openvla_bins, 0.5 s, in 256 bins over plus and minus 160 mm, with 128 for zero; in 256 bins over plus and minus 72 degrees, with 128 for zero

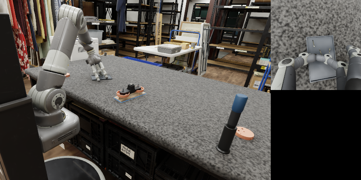R -258 -115 1267, 35 86 37, 22 31 -92, 0, tips 0 -11 158, 30 104 172, 0 8 160, -30 108 169. Base. Camera 427, 7 -92 -40

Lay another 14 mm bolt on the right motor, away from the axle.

116 114 120 128 128 128 0 128 128 128 128 124 130 128 127 128 128 122 130 128 128 128
